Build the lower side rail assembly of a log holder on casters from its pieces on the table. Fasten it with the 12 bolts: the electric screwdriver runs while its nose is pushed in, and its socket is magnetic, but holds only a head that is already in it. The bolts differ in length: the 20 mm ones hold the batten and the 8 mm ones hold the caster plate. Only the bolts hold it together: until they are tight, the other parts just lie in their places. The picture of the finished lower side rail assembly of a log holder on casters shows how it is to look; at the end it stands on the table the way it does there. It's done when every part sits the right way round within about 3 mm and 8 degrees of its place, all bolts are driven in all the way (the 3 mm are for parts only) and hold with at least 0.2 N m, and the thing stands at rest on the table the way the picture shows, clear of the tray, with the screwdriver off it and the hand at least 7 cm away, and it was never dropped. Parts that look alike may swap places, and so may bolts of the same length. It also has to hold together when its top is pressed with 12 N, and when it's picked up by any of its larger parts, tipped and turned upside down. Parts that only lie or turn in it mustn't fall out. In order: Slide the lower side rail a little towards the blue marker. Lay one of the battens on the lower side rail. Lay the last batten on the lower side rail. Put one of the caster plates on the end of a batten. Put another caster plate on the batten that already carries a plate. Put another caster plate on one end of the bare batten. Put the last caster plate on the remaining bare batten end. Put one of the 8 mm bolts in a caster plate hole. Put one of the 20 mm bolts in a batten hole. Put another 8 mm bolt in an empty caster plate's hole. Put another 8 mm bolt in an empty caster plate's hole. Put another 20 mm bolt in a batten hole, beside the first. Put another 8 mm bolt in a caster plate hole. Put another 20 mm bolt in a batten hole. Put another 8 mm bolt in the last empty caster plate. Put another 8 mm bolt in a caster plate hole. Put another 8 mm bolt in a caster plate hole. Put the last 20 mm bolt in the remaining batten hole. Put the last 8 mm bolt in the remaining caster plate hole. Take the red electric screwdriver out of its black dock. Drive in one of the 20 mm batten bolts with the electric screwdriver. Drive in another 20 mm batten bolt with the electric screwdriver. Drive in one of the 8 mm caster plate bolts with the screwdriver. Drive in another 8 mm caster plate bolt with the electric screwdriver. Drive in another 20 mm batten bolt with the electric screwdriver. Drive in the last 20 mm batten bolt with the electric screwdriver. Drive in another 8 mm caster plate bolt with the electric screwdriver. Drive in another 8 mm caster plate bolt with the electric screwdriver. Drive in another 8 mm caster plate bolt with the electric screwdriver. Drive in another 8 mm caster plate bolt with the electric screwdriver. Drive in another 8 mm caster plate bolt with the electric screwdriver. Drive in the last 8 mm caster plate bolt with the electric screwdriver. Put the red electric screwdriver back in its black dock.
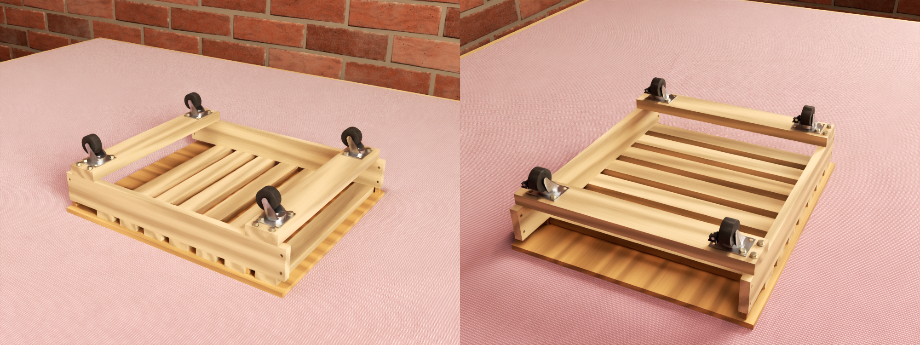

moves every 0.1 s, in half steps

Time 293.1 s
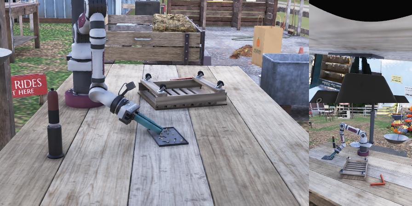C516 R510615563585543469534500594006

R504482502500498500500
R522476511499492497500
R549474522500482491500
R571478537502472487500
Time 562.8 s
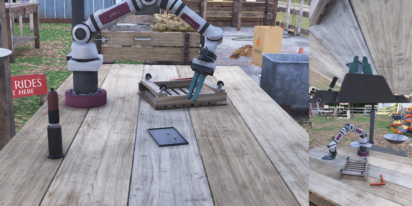C516 R536599602466585460588515456010

R439516406457504515500
R444516406455500514500
R447514405455496514500
R450514406454494513500
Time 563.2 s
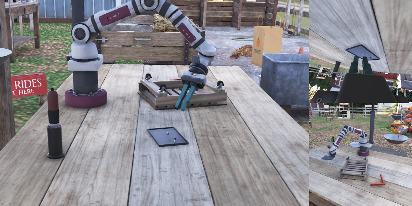C516 R524602581458565436587509452010

R455518411454490511500
R465526422459488507500
R476532439469488505500
R486532464483492503500
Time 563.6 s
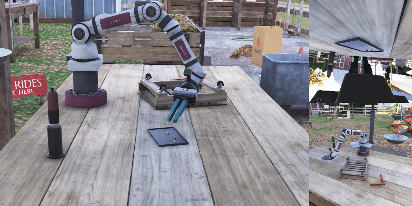C516 R517608566461544419590501457010

R493528483493496501500
R498516495
hold
hold
hold
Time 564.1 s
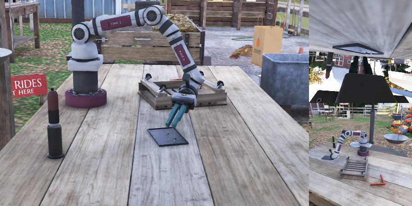C516 R517610565462543418591500458010

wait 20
R497504496
R495510491
R495514488
R493516488500498500500
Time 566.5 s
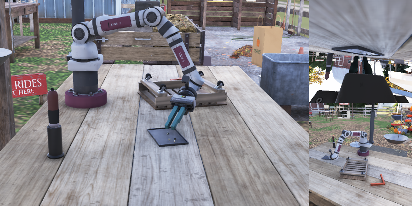C516 R516612564462543418591500458010

R493514488
R493514488
R495510493
hold
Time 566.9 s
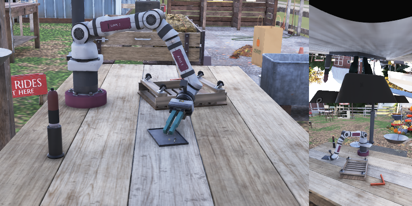C516 R515615561462543418591500458010

hold
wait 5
R500500500500500500496
hold
hold
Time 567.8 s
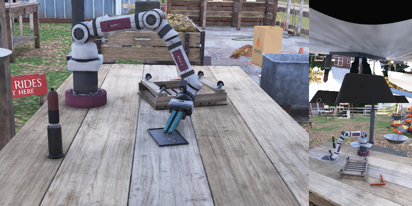C516 R515615561462543418591500458007

hold
hold
R500500500500500500497
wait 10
R502498501
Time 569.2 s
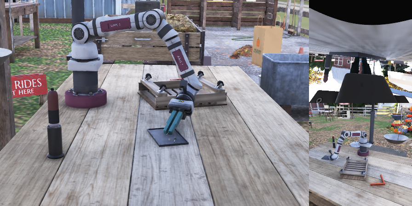C516 R515615561462543418591500458006

R504488502
R505478507503500499500
R515476529509502495500
R529478554516504495500
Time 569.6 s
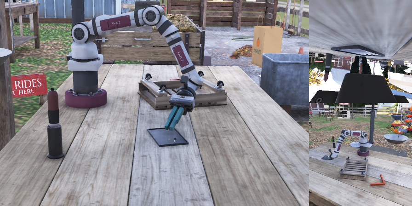C516 R515612563463544419591500458006

R538480577521504493500
R544482593525504490500
R544482600527502491500
R544482600527500491500
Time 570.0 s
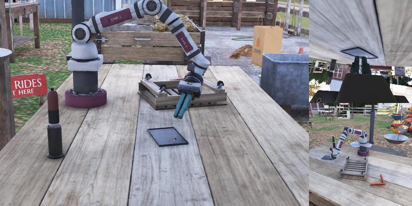C516 R525607583465561429590502457006

R546484601528500489500
R548486602529500490500
R544486602529498490500
R539486602529496490500
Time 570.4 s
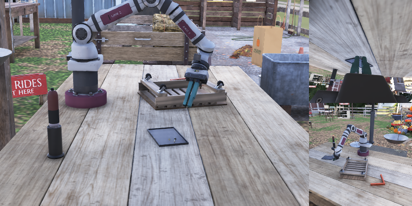C516 R534604604471576442591504459006

R536488603528496489500
R535490602528496489500
R532490603529496492500
R529488604529494492500
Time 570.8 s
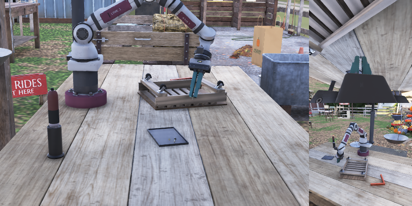C516 R541601626478588457593505463006

R530486606528494489500
R530486606528492489500
R529484608529492490500
R528484610529492490500
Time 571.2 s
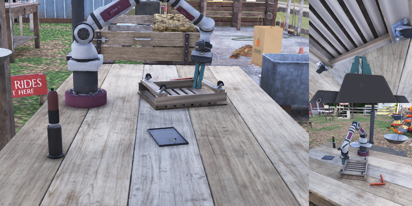C516 R547598649487596474595505470006

R526486611529492490500
R524490610529492490500
R520490610528492489500
R512488611528490489500
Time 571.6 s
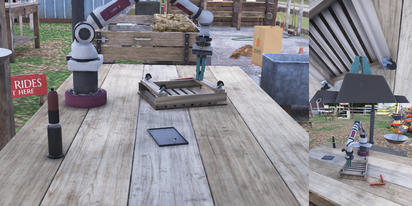C516 R551596669494599490597504475006

R510484612529490490500
R509482609529490490500
R509492596526492493500
R508506580521494493500
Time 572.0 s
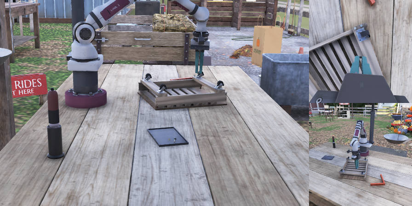C516 R553593692501600509599501483006

R505520554513496495500
R501528525508498497500
R500520509
R501508503
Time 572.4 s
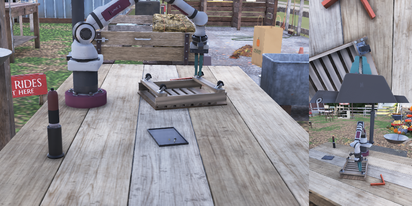C516 R554597701503599517599500486006

R500502500500500500500
hold
R500500500
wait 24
R499504502
R500506504
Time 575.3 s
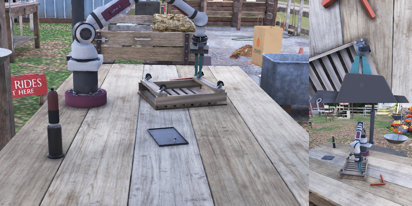C516 R554597701503599517599500486006

R499508506503500499500
R499508506
R498504504
hold
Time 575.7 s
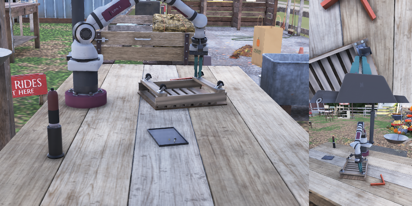C516 R553599703503598518599499486006

hold
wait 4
R500504500
R500508500
R500508500
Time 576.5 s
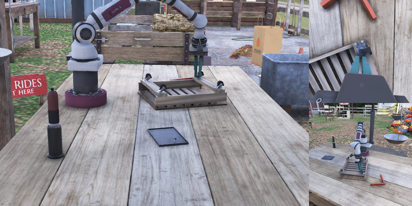C516 R553600703503598518599499486006

hold
hold
hold
hold
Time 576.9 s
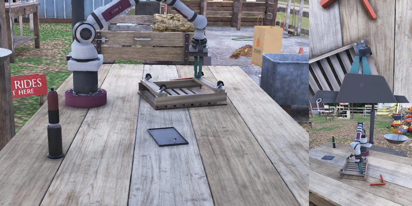C516 R553600703503598518599499486006

hold
R502500501
hold
R502502501
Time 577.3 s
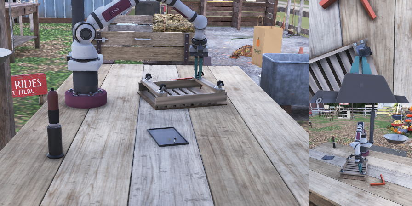C516 R554600703503598518599499486006

R500502500
hold
hold
hold
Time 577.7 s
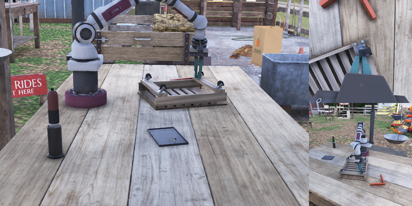C516 R554600703503598518599499486006

R500500500500500500505
R500500500500500500503
hold
hold
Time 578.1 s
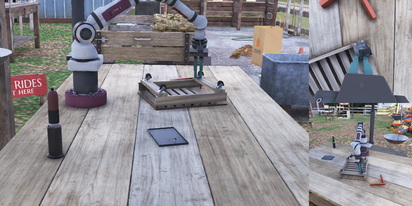C516 R554600703503598518599499486009

hold
hold
hold
hold
